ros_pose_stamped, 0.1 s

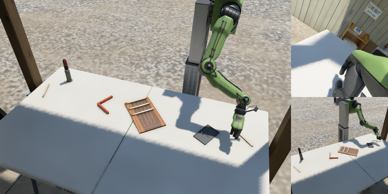R 279 -617 75, 1 -18 -98, -5 -98 18, 8, tips 17 30 107, 18 63 108, 6 43 74, -10 40 66. Base. Camera 144 -1691 1197, -29 70 -65, 93 37 -1
pose: {position: {x: 0.2790, y: -0.6173, z: 0.0754}, orientation: {x: 0.995, y: -0.024, z: 0.006, w: 0.093}}
gripper: {position: 0.0075}
thumb: {thumb_x: 0.0172, thumb_y: 0.0305, thumb_z: 0.1067}
index: {index_x: 0.0177, index_y: 0.0628, index_z: 0.1083}
middle: {middle_x: 0.0062, middle_y: 0.0432, middle_z: 0.0739}
ring: {ring_x: -0.0101, ring_y: 0.0403, ring_z: 0.0658}
base: {forward: 0.0000, left: 0.0000, turn_left: 0.000}

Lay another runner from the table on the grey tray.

pose: {position: {x: 0.2877, y: -0.6020, z: 0.0753}, orientation: {x: 0.992, y: -0.098, z: 0.003, w: 0.084}}
gripper: {position: 0.0079}
thumb: {thumb_x: 0.0173, thumb_y: 0.0313, thumb_z: 0.1067}
index: {index_x: 0.0177, index_y: 0.0627, index_z: 0.1082}
middle: {middle_x: 0.0062, middle_y: 0.0436, middle_z: 0.0732}
ring: {ring_x: -0.0101, ring_y: 0.0404, ring_z: 0.0656}
base: {forward: 0.0000, left: 0.0000, turn_left: -0.001}
